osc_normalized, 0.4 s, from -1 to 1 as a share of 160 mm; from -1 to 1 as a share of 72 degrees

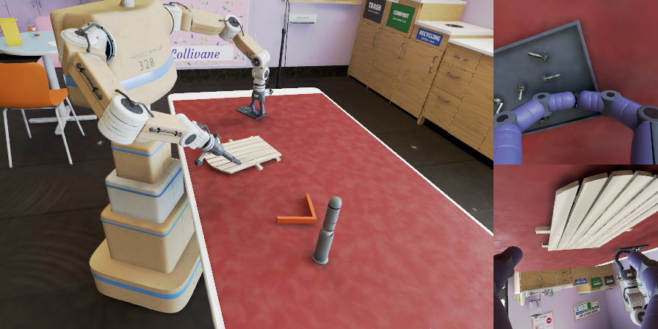R 392 -57 107, 24 72 -65, -87 45 18, 110, tips 0 -64 146, 0 63 147. L 384 511 5, 0 0 -100, 73 -69 0, 1, tips 0 9 130, 0 -8 131. Base. Camera 693 -1058 758, -18 81 -56, 97 25 6

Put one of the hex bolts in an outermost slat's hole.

[0.000, 0.000, 0.000, 0.000, 0.000, 0.000, -0.74, 0.000, 0.000, 0.000, 0.000, 0.000, 0.000, 0.000, 0.000, 0.000, 0.000, 0.000, 0.000, 1.00, 0.000, 0.006, 0.006, 0.000, 0.000, 0.000, 0.000, 0.000, 0.000]
